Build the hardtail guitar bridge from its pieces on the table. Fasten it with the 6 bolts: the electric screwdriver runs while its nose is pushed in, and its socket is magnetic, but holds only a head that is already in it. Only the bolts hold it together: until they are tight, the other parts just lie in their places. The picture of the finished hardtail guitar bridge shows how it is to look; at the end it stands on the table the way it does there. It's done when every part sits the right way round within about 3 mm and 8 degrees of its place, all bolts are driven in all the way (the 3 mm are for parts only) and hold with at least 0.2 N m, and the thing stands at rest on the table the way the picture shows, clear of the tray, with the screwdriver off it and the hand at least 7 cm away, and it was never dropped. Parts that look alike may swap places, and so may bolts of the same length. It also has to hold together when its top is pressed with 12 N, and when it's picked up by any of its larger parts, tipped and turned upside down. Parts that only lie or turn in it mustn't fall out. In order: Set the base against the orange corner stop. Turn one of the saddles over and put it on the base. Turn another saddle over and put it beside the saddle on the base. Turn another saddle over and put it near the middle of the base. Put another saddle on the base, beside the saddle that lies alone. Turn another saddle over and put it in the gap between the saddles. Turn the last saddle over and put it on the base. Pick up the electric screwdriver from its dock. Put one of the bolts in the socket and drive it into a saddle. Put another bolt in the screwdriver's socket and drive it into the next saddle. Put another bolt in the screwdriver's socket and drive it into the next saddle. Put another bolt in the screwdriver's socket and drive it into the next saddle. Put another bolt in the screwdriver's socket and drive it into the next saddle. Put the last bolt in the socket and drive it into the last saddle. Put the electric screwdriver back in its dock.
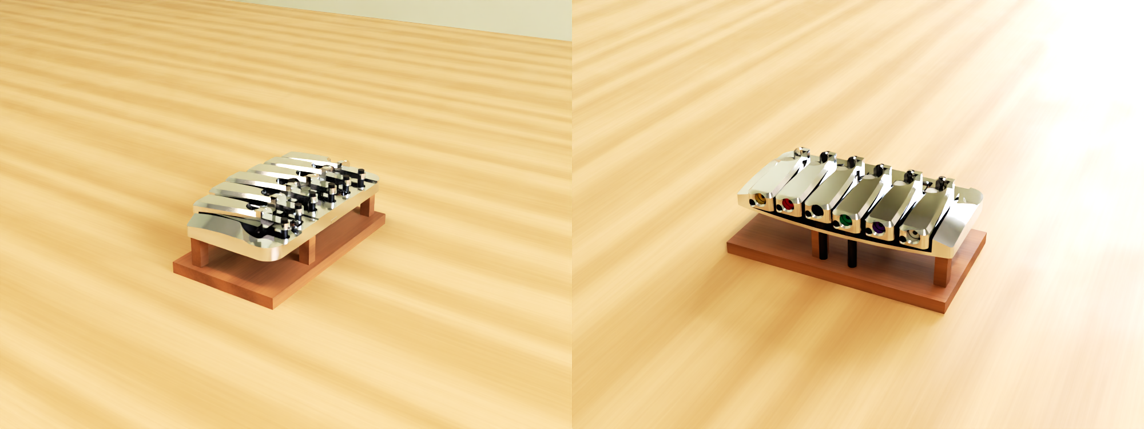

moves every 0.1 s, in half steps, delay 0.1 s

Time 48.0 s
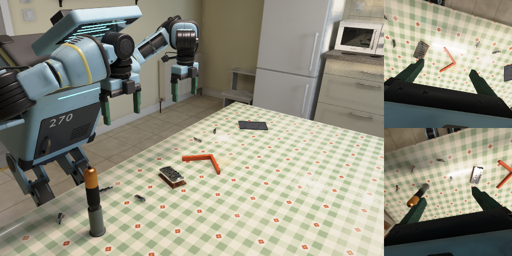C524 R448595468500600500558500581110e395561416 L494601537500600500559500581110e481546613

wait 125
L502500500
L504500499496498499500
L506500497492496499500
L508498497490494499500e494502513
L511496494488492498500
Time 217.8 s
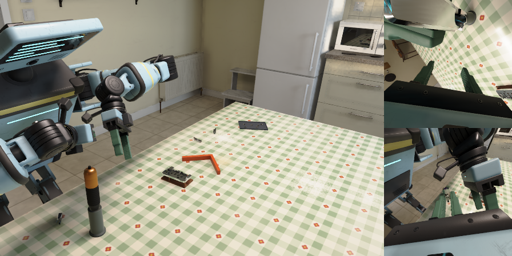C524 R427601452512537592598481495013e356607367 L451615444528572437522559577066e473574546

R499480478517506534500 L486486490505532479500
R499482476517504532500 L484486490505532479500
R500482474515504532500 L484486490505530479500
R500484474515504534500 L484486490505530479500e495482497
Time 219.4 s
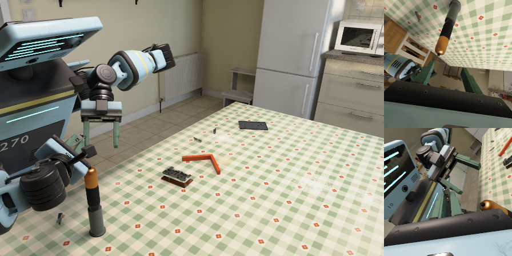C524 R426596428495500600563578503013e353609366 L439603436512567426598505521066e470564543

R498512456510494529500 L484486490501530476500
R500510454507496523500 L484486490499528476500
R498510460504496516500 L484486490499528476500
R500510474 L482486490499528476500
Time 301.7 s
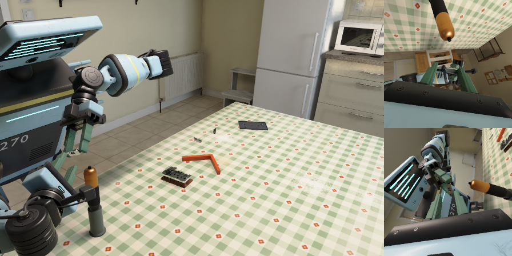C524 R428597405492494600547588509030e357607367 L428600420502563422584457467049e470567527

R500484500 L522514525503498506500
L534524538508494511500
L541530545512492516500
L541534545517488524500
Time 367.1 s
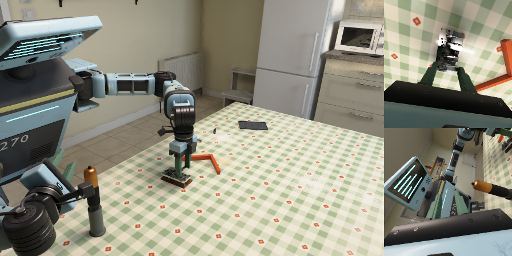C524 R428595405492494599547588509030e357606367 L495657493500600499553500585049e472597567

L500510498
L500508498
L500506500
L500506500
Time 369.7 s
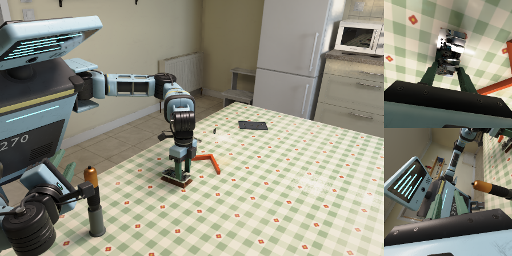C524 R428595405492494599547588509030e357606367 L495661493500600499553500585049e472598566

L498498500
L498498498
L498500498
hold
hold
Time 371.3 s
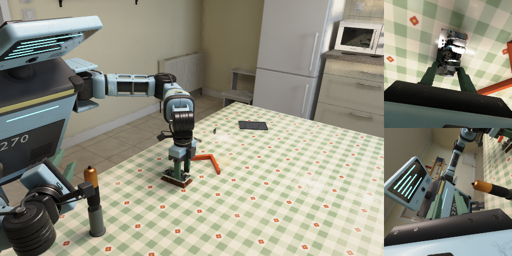C524 R428595405492494599547588509030e357606367 L494661492500600499553500585049e472598566

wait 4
Le496524503
hold
hold
hold
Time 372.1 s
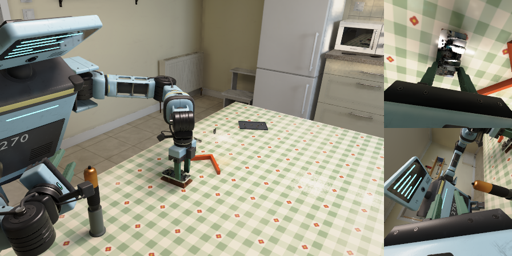C524 R428595405492494599547588509030e357605367 L494661492500600499553500585049e472601566

hold
L498500500500500500514
L498500500500500500507
hold
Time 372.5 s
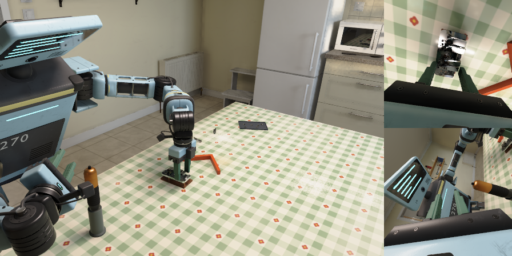C524 R428595405492494599547588509030e357605367 L494662493500600499553500585056e472601567

hold
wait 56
R500494500 L500496500
R500486500 L500488498
R496468503 L500474500
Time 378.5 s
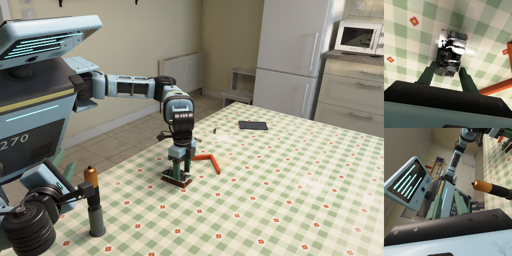C524 R428594405492494599547588509030e357605367 L494661492500600499553500585056e472601566

R489448508 L500460502
R472436518 L500450502
R454436531 L498448500
R448444536 L498458500
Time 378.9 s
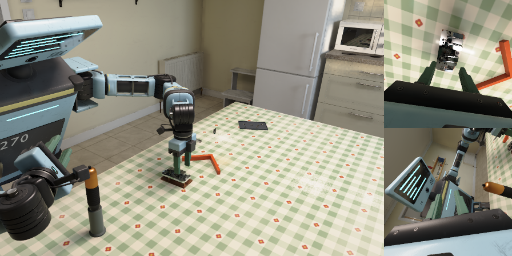C524 R422581409492494600547588509030e352601364 L494651493501600499553500585056e472598567

R452452533 L500472500
R465464525 L500486500
R478478517 L500494500
R489488510
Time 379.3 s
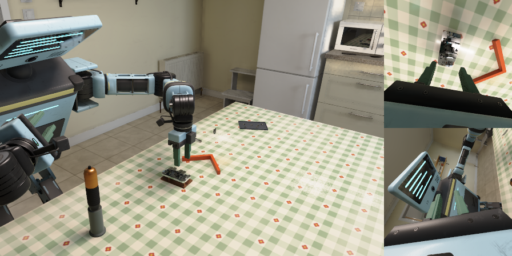C524 R415574415492494600547588509030e345599361 L494647493500600499553500585056e472596567

hold
hold
hold
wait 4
B500501500
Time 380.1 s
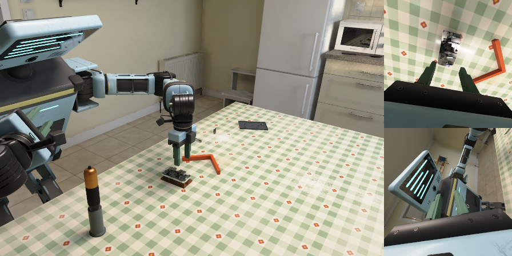C524 R414573415492494599547588509030e344599361 L494646493500600499553500585056e472596567

B500503500
B500506500
B500510500
B500513500
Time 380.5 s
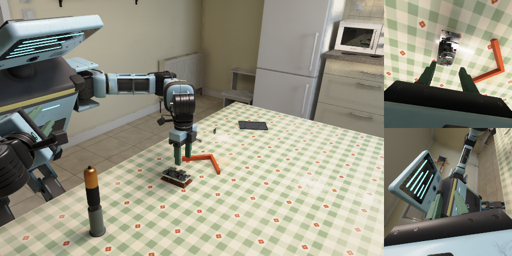C524 R416573418492493599547588509030e346599363 L495646495500600499553500585056e473596569

B500516500
R500500502 B500519500
B500522500
B500525500
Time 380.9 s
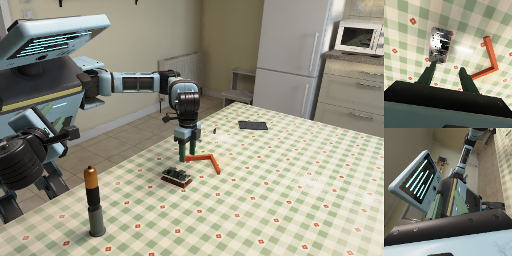C524 R420573424492494599547588509030e350599370 L500646501500600499553500585056e478596575

B501527500
B501529500
B500531500
B500533500
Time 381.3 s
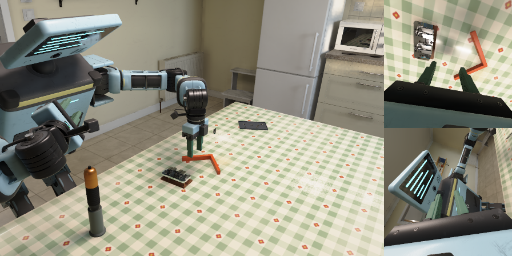C524 R429573435492493599547588509030e358599380 L508646513500600499553500585056e486596585

L500500500 B500535500
B500537500
B500538500
B501538500
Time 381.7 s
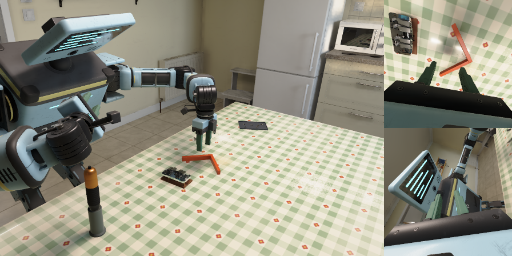C524 R438573449492494599547588509030e367599392 L518646526500600499553500585056e495596598

B501539500
B500539500
B500539500
B500539500
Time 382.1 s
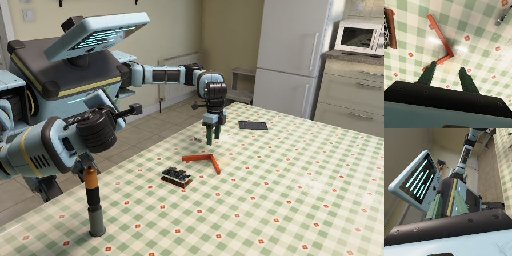C524 R448573462492494599547588509030e377599406 L528646539500600499553500585056e505596612

B500539500
B500538500
B501537500
B501536500
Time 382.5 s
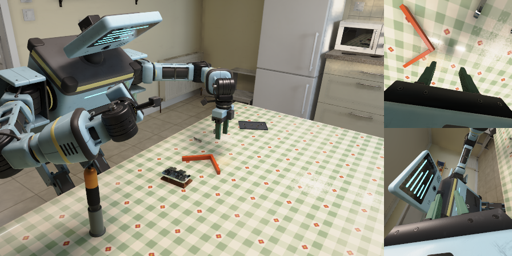C524 R458573476492494599547588509030e387599420 L537646553500600499553500585056e515596625

B500534500
B500532500
B500530500
B500528500
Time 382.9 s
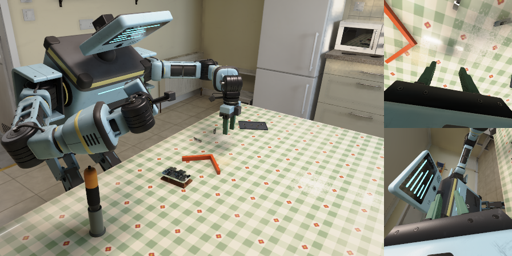C524 R466573487492494599547588509030e395599431 L546646564500600499553500585056e523596637

B500526500
B500523500
B500521500
B500518500
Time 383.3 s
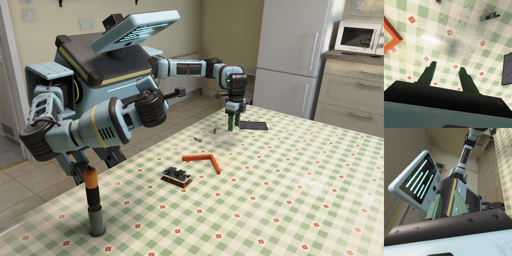C524 R471573494492494599547588509030e401599439 L551646571500600499553501585056e529596645

B501514500
B501511500
B500508500
B500505500
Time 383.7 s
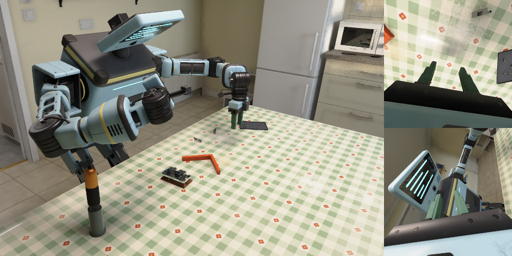C524 R475573498492494599547588509030e404599443 L554647575500600499553501585056e532596649

hold
hold
hold
hold
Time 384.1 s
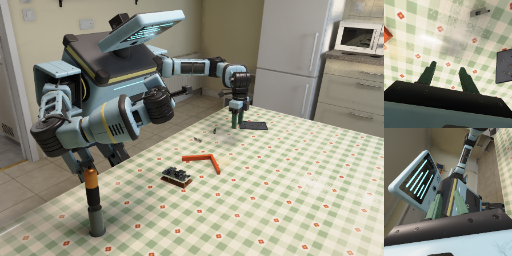C524 R474573498492494599547588509030e405599444 L554646575500600499553500585056e533596649

hold
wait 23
L500500500500500500474
L498492502
L498480502500498500500
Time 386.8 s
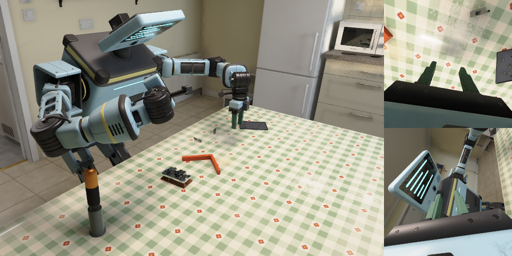C524 R475573498492494599547588509030e405599444 L554646575500600499553500585049e533596650

L495458507502492500500
L491442509504484499500
L491438509506474499500
L493440509508468499500
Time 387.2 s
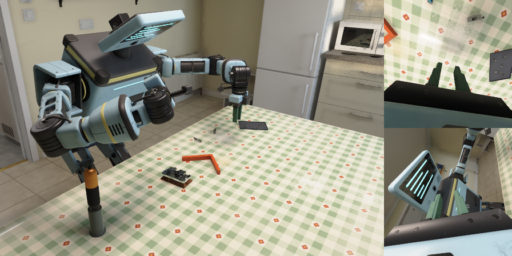C524 R475573498492494599547588509030e405599444 L553637577501600501546499589030e533592650

L493444507510466499500
L493446507510464499500e502466488
L491448507508464497500e499456492
Re500500500 L489448510508464497500e497454494
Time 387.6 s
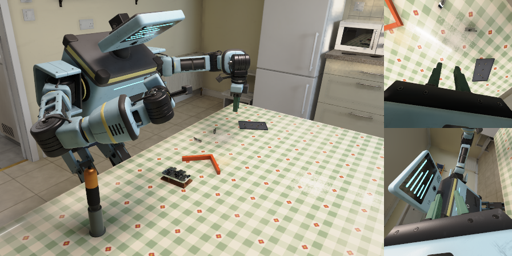C524 R475573498492493599547588509030e405598444 L551623579501600508518492598030e533585647

L490450512508464497500e495454495
L488450514510464497500e495458495
L488444514509464493500e492452497
L486452516509466493500e490454499
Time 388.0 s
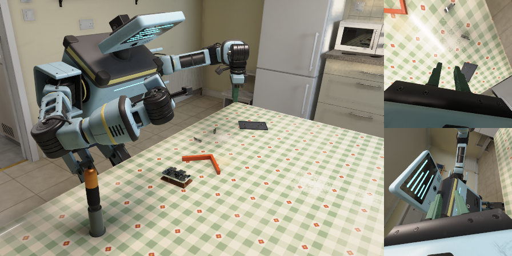C524 R474572498492494599548587509030e405599444 L548611581502599515490486598030e532575646

L481462521509466495500e489462506
L477460523507464493500
L470476532507464493500
L465492537507466493500
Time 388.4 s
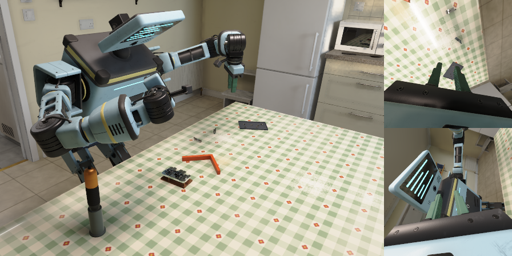C524 R475573498492494599547588509030e405599444 L543604587502598521464481591030e530569649

L465510535509466491500e491496525
L470526530509466491500
L475538524509464491500
L480546519509464491500
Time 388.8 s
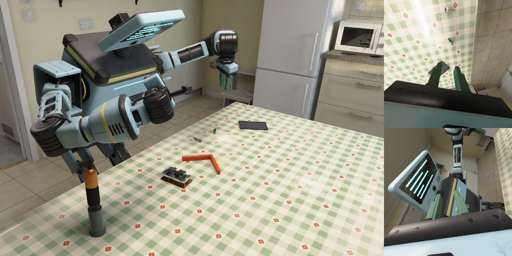C524 R474573498492494599547588509030e405599444 L537608593503596527443480580030e528570654

L486548516507466489500
L490550514507466489500
L491550509507466489500
L493550505508468487500e503508494
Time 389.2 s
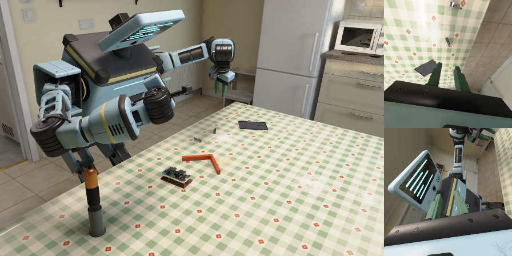C524 R475573498492494599547588509030e405599444 L534618596503594533423481561030e529574654

L493550505508468487500
L495550507508466487500
L495550507506466485500
L493552507506468485500e507504489
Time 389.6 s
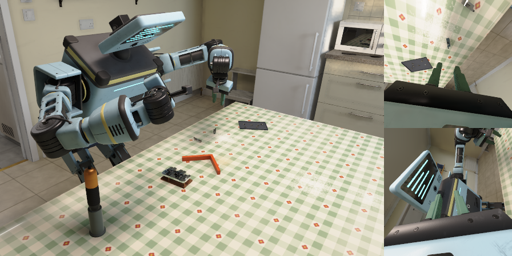C524 R474573498492494599547588509030e405600444 L533629597503592540408487538030e530576652

L493554505506468485500e504494485
L493560507506468485500
L490564512506474487500
L491560509505480489500
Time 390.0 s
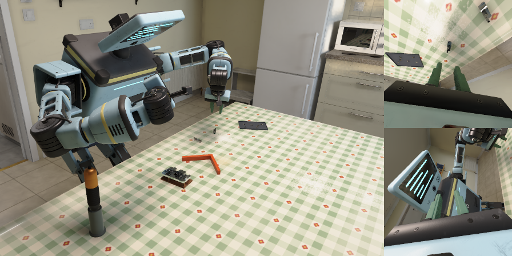C524 R475573498492494599547588509030e405599444 L531643599504589545401497513030e531578650

L491550509503488494500
L495534505
L498516502
L498506502
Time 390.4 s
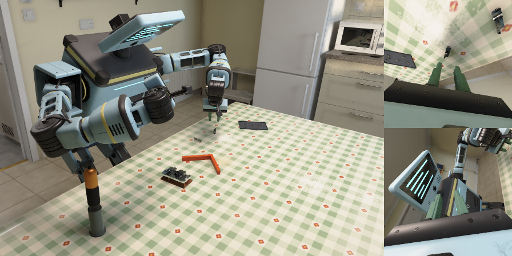C524 R475573498492494599547588509030e405599444 L530651600504588547400500508030e532581649

hold
L500500500
hold
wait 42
L502506502
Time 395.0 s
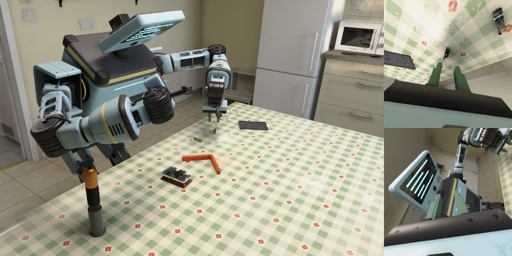C524 R475573498492494599547588509030e405599444 L530652600504588547400500508030e532581649

L505516505e500500500
L508534511500502500500
L510548517500504498500
L508556517500504500500
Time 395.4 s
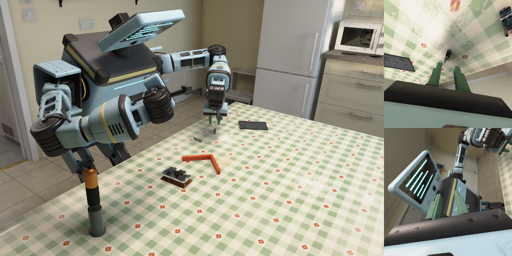C524 R475573498492494599547588509030e405599444 L531658603505588547400500509030e532584650

L504550514500504500500
L501536510
L501524508
L501512504
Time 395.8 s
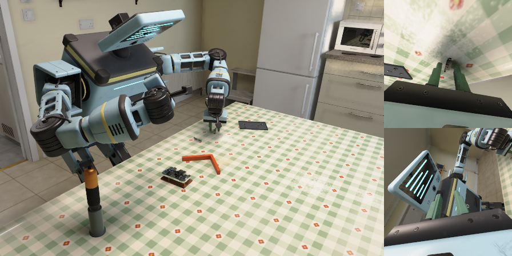C524 R475573498492494599547588509030e405599444 L532667605505588547401500511030e532587650

hold
hold
L500500500500500500480
hold
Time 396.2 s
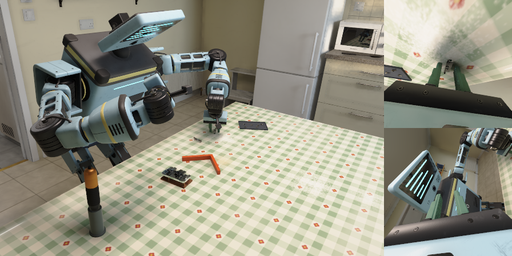C524 R475573498492494599547588509030e405599444 L532667605505588547401500511020e532588650

hold
hold
hold
L500500500500500500497
L500500500500500500497
L500500500500500500497
L500500500500500500506
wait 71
L500494500
L500484500
L497464494498500500500
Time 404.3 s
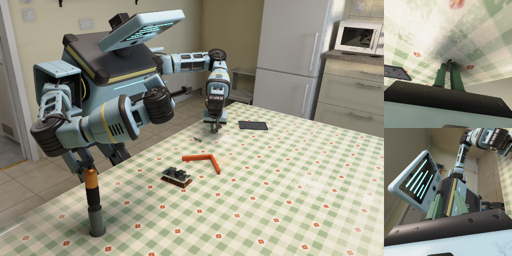C524 R475573498492494599547588509030e405599444 L532666605505588547401500511013e532587651

L492444487499500504500e496472503
Re500502500 L484442472494500513500
L473458451489500524500e502482484
R499508504 L466478448486500530500
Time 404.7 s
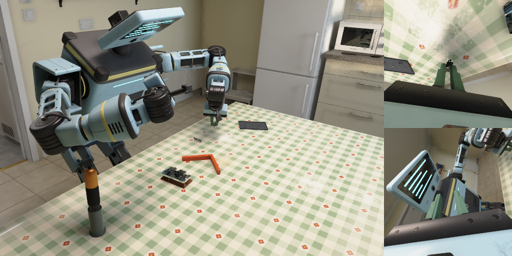C524 R475574498492493599547588509030e405599444 L528655599497590543401491511013e532583650

R489502510499500496500 L472482447480500531500
R482522517499502492500 L472494456480500533500
R477528525499506482536 L474494455480500533500
R475534526498508472500 L474494455480500531500
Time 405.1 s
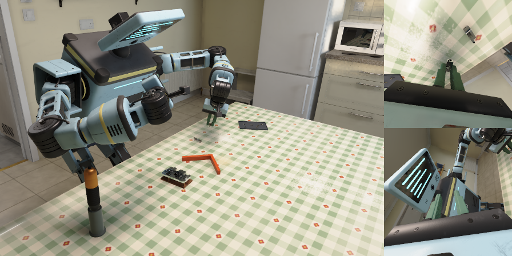C524 R472576501493494600551585509030e400602443 L523652590478593531405473514013e533584648

R475532526497508466500 L474494455478500531500
R477528525495508464500 L474492455476500530500e501508496
R479526523495508464500 L474490455476500530500
R481528521495508464500 L474490455476500530500
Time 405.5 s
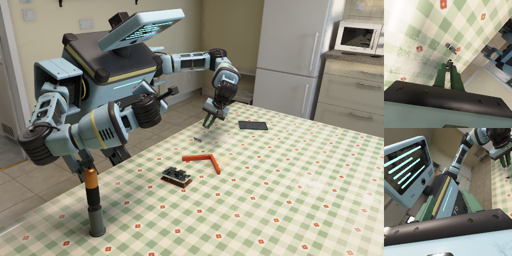C524 R467582507498498600571570503066e393606442 L517651580458589516413455520013e533586646

R483530521495508464500 L474492455476498528500
R483530521495508464500 L474490455476498528500
R483530521493508465500 L475488455476498528500
R486532518493506465500 L475488455473498526500
